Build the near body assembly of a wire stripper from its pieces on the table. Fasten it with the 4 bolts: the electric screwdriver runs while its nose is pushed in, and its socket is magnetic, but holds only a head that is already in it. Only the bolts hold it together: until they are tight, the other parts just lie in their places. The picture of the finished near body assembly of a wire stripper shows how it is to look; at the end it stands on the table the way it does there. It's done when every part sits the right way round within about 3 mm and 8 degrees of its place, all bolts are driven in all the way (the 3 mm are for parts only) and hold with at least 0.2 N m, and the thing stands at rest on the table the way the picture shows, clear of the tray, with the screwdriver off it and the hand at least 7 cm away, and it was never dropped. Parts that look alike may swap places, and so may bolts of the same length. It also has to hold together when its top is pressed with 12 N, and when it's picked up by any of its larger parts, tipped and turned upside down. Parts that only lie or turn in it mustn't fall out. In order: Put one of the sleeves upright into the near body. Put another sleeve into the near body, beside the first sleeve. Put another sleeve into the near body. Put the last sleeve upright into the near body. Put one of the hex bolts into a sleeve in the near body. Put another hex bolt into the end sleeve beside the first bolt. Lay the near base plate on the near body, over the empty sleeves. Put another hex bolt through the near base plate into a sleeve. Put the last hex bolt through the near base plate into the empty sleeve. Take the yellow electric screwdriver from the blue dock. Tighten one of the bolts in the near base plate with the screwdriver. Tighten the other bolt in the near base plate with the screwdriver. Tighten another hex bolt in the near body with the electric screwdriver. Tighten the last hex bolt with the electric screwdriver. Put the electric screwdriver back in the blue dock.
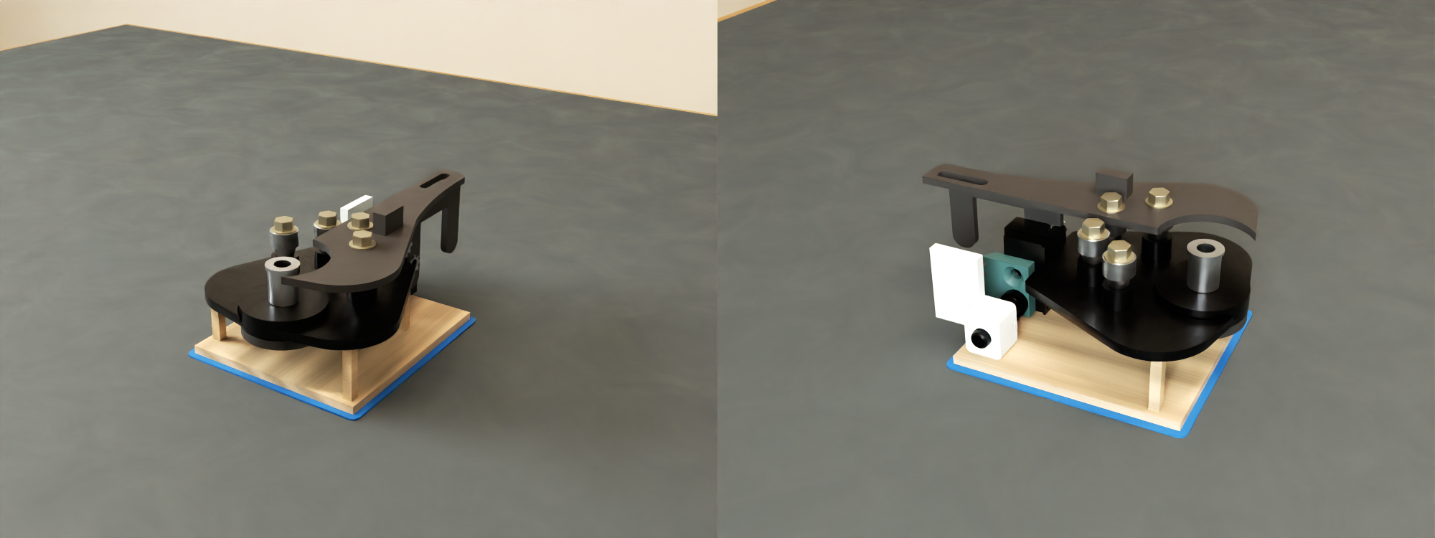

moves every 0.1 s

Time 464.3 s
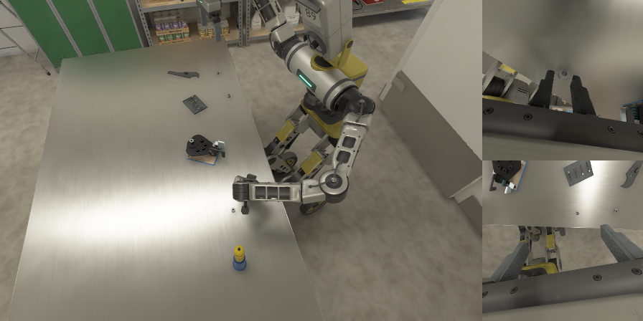C556 R469644488500600500453500588110e508616542 L510743381523579557407500538027e567683344

L500499500517500493500
L500499500517500493500
L500499501516500494500
L500500501515500494500
L500500500511500495500
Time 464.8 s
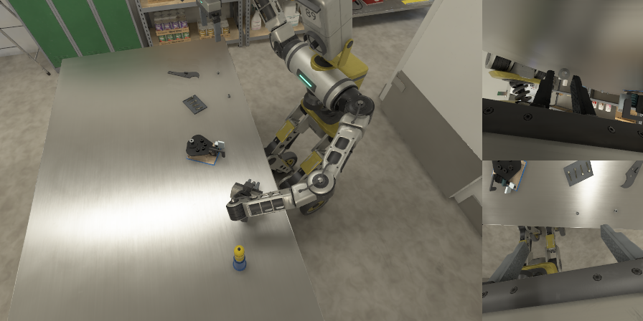C556 R469644488500600500453500588110e508616542 L510742381532552579407500537027e560691350

L500500500
L500500500501500500500
hold
L500500500
Le507529508
hold
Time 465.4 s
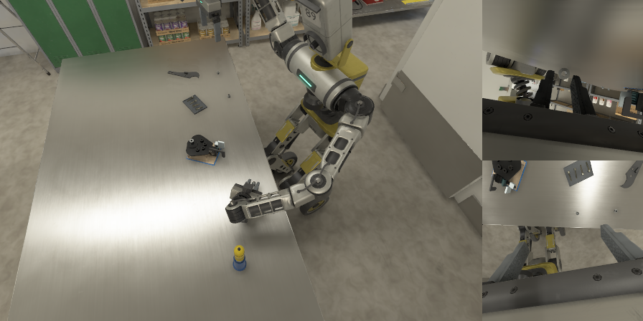C556 R469644488500600500453500588110e508616542 L510742382533550580408499538027e560695352

hold
hold
hold
hold
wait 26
L500502500
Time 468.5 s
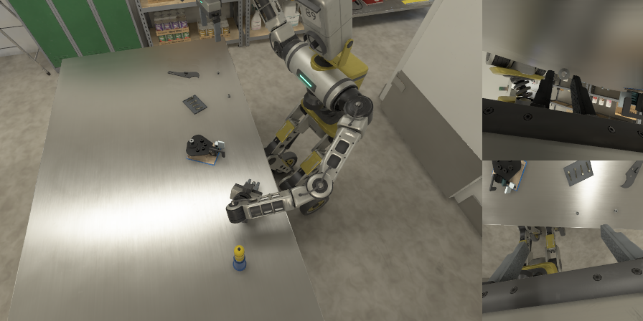C556 R469644488500600500453500588110e508616542 L510742381532550580407500537027e561699353

L500504499
L500504499
L500502500
hold
L500500500500500500474
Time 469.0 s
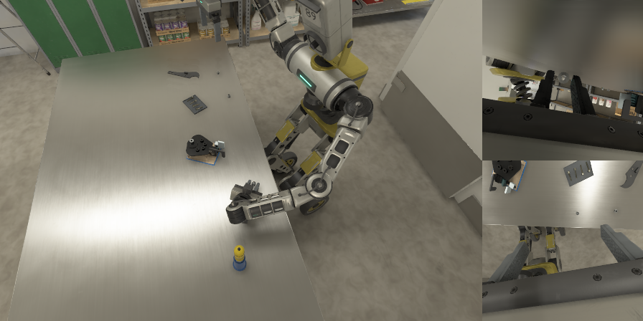C556 R469644488500600500453500588110e508616542 L510744381532550580407500538027e560700354

L500500500
hold
hold
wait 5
Le500506503
hold
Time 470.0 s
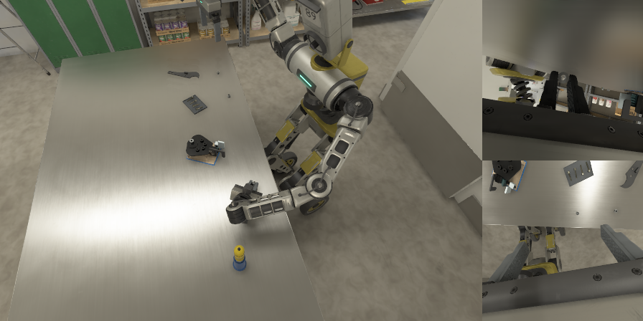C556 R469644488500600500453500588110e508616542 L510744381532550580407500538016e561701354

hold
hold
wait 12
L500499500
L500493500499500500500
L496486502495501502500e502488492
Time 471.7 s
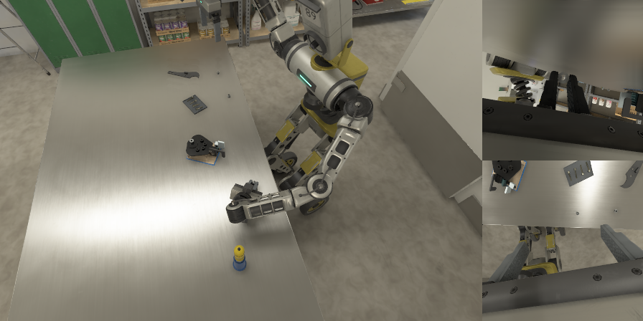C556 R469644488500600500453500588110e508616542 L510742381532552579407500538016e561701354

L486480508487503505500
L475477515480504509500
L465479522475505511500e479472504
L460483524473506513500
L458486525473506514500
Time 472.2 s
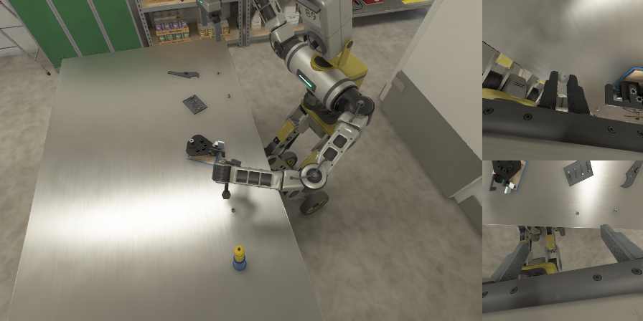C556 R469644488500600500453500588110e508616542 L494732391526584549411500546016e553688354

L458487525474506515500
L458488526474506515500
L457488526474506516500
L457489525474506516500
L457490525474506517500
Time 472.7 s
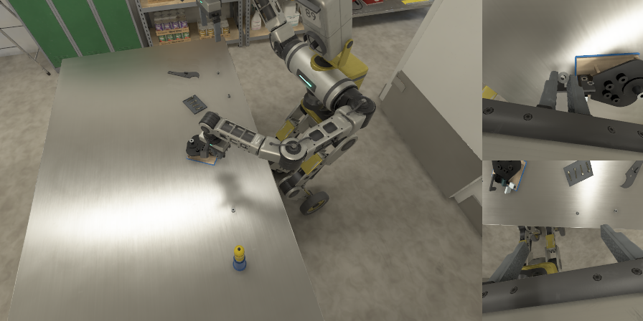C556 R469644488500600500453500588110e508616542 L471725405502600502417501556016e536675370

L457493526475506518500
L457496526476506518500
L460501523478505517500
L467506520481504515500e488504541
Re500500500 L479510512487503511500
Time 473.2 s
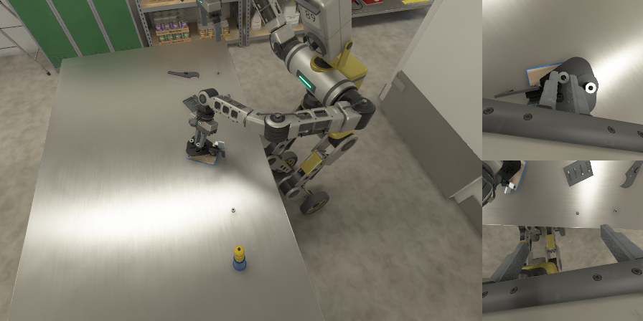C556 R469644488500600500453500588110e509617541 L451726417471589465422500563016e526671394

L490511505492502507500e498508511
Re499496503
L501505500
hold
hold
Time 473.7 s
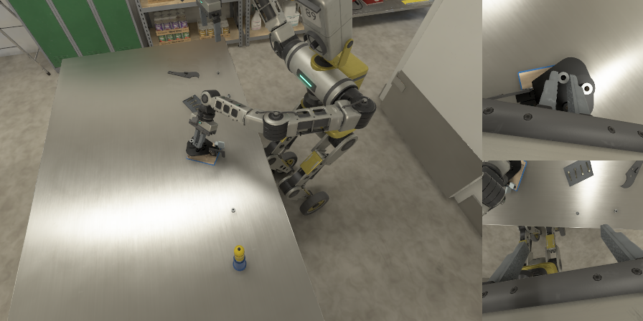C556 R469644488500600500453500588110e508616542 L450728418467586461423500564016e525672397

hold
hold
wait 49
L500501500
L500504500
L499505500
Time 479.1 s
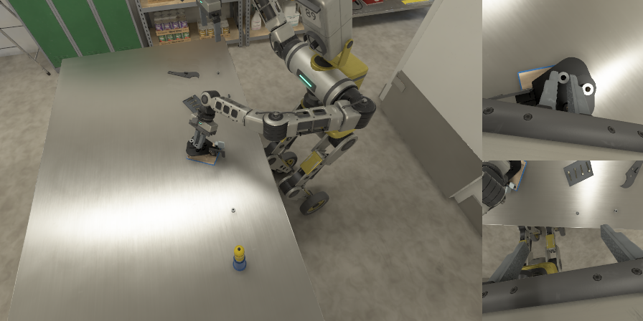C556 R469644488500600500453500588110e508616542 L450729418468586461423500564016e525672397

L499505500
L500505499
L500504499
L500503500
L500502500
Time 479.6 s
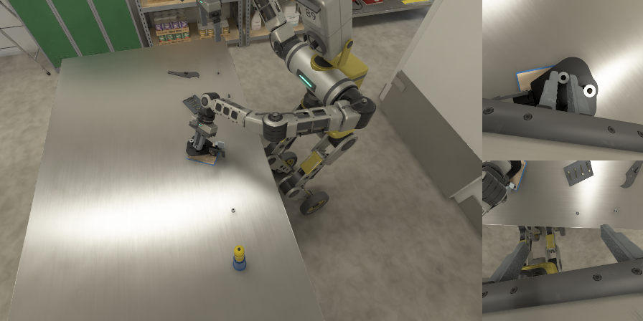C556 R469644488500600500453500588110e508616542 L450731418467586461423500564016e525673397

hold
L500501500
hold
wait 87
R499501501500500500460 L500501500500500500515
R496505504500501500460 L500501500500500500508
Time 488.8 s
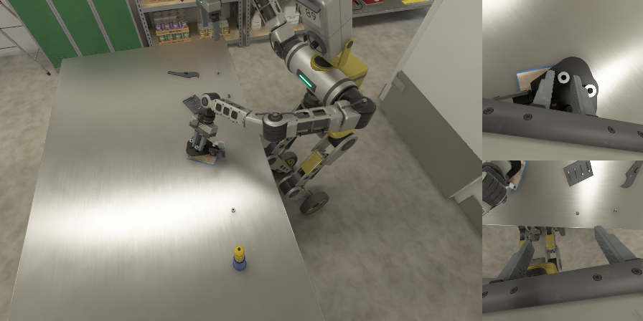C556 R469644488500600500453500588078e508616542 L450731417467586461423500564029e525674397

R492511508499501500460
R486520515498502499460
R481528522498504499500
R478535527498505499500
R478538528498506500500 L500498500
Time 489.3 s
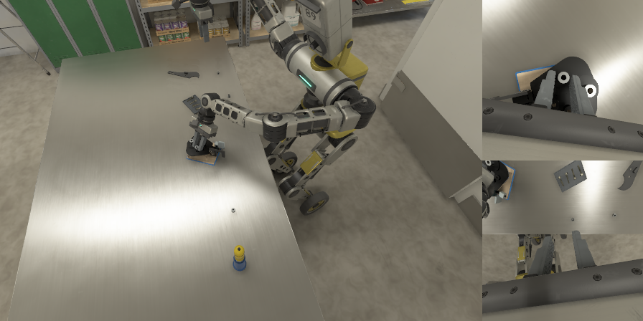C556 R460658499502600496459504591030e506624550 L450731417467586461423500564024e525674397

R480539529498506500500 L501493501
R481539529498507500500 L503486501
R483539529498507500500 L508478497501500499500
R486539530498507500500 L514474489503500498500
R489538530498507500500 L523475479504500496500
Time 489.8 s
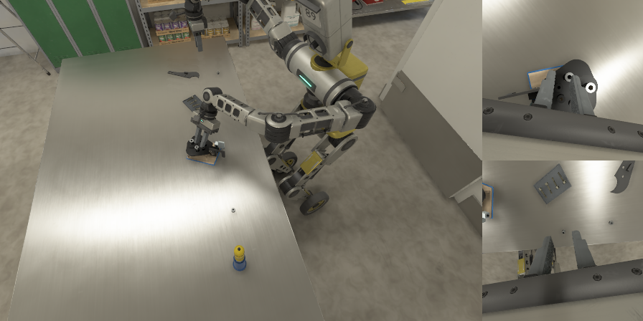C556 R451679514501600492471508595030e505640562 L454721415469588463423500564024e527669392

R492539530499508499500 L531478470505500496500
R494539530500509500500 L535482465505500496500
R496539530500509500500 L537486463505500495500
R500538530500509500500 L537488464505500495500
R503539530501509500500 L537490463505500495500
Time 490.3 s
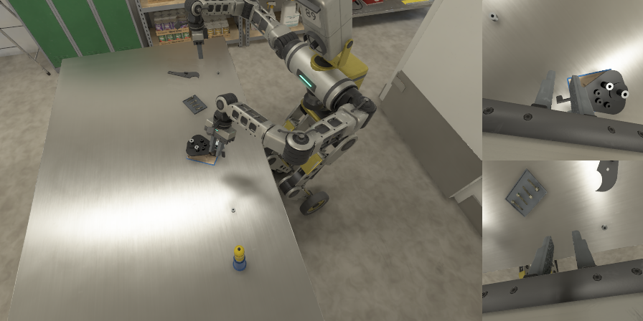C556 R450700530500600491486509599030e507663572 L473713396475593472424499565024e539663367

R506539530501509500500e507572503 L538490462505499495500
R509540530502510499500e515558502 L538490462505499495500
R513540533503511499500e524541505 L537490462505500496500
R516539533503511500500e530529507 L537491461505500495500
R519540532503511499500e534520509 L537491461504500495500
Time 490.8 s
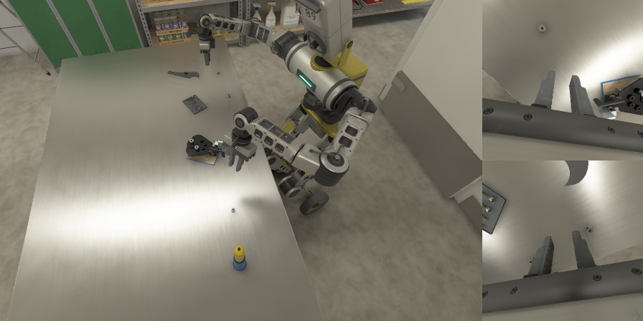C556 R455719545499600493503507600030e517692574 L491708378482596479423499564024e559662348

R521540530504510499500e535512510 L536492463504500495500
R521537526504509499500e534507509 L534495465505500496500
R519531520504509500500e529502507 L530497469504500496500
R515523512503507500500 L522501478503500497500
R509515507 L513503487
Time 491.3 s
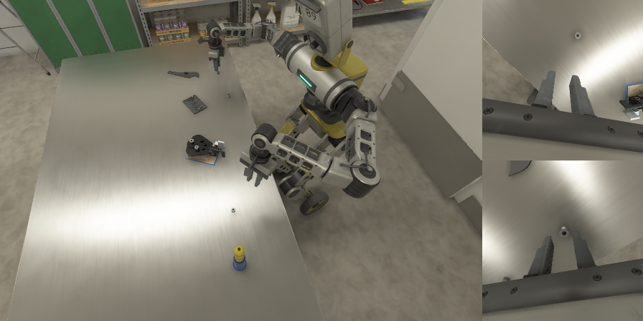C556 R465737557500600499520501598030e533696578 L508706361488598487423500564024e578663339

R504507503501501499500
L501501499
hold
hold
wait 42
R500503499
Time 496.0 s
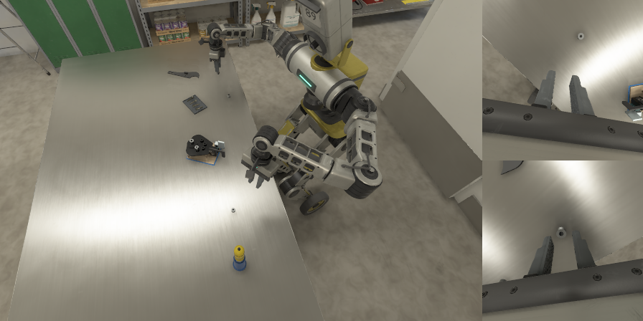C556 R466738558501600500520500598030e534697578 L508706360489598487423500564024e580663339

R499508499
R499512499500500501500
R499512500
R499509500
R499506500
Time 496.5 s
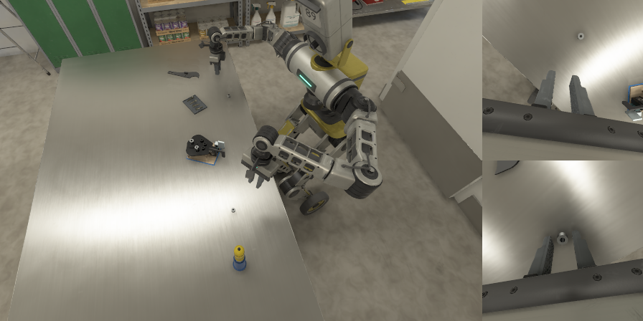C556 R466743557500600500520500598030e534697577 L508706360489598487423500564024e580663339

R500504500500500500470
R500502500
hold
hold
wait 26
Re500505499
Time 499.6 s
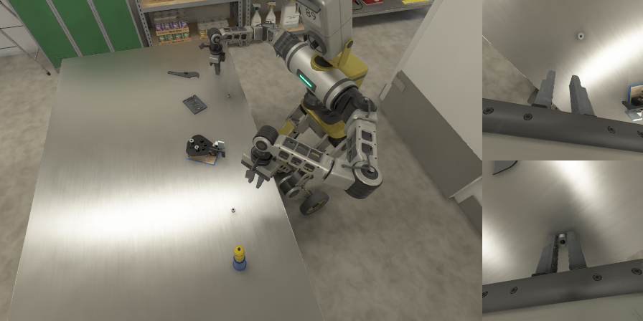C556 R465744557500600500521500598015e534697577 L508706360489598487423500564024e580663339

Re500510496
Re500514494
R500497499500501500500e499514493
R500491498500502500500
R499487488500506500500
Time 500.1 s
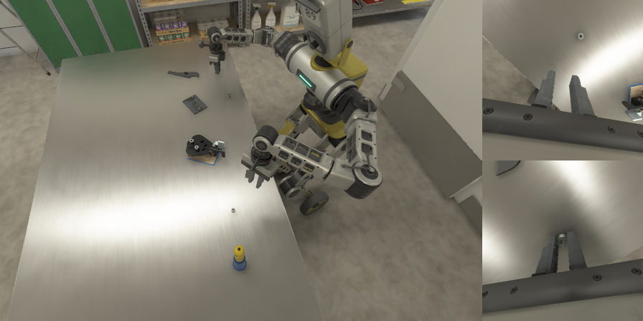C556 R465743557500600500522500598015e534703575 L508706360489598487423500564024e580663339

R498485472500514500500
R497487457500520500500e479499496
R496490449500523500500
R496492446499524500500
R496492445499525500500
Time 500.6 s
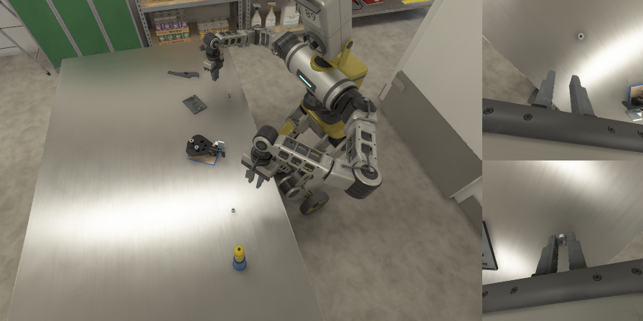C556 R463736532500600501558500582015e522700573 L508706360489598486423500564024e580663339

R496493449499523500500e466476494
R497495458499519500500
R498496465499516500500e476483492
R498497467499516500500e478505484
R497496463499517500500
